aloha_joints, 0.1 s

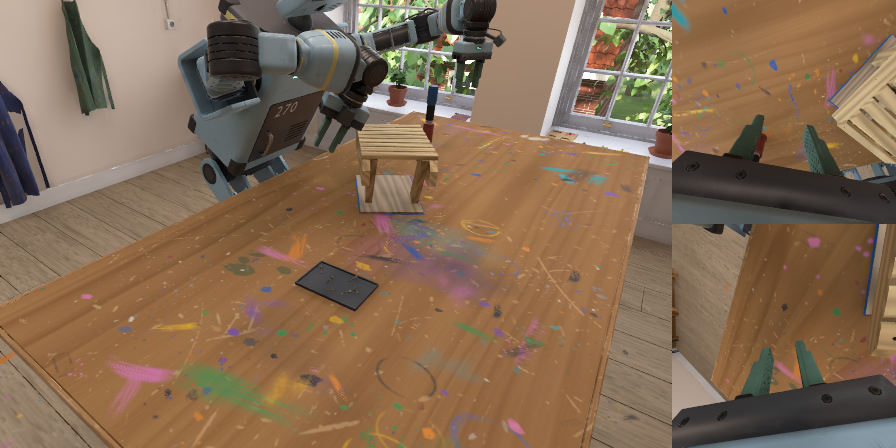R joints 145 37 -109 115 -56 100 118, 368 -198 203, -39 -23 -89, 62 65 -44, 30. L joints 142 53 -93 94 104 -103 13, 520 320 283, 0 -1 -100, -49 -87 0, 52. Torso joints 359. Base. Camera 974 -1011 563, -50 71 -50, 81 58 2
[2.479, 0.925, -1.616, 1.638, 1.822, -1.806, 0.225, 0.47, 2.528, 0.654, -1.897, 2.005, -0.970, 1.739, 2.061, 0.27, 0.359, 0.000, 0.000, 0.000]

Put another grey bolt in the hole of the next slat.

[2.485, 0.924, -1.614, 1.636, 1.824, -1.811, 0.224, 0.47, 2.570, 0.684, -2.007, 2.007, -1.121, 1.771, 2.144, 0.27, 0.356, 0.000, 0.000, 0.000]
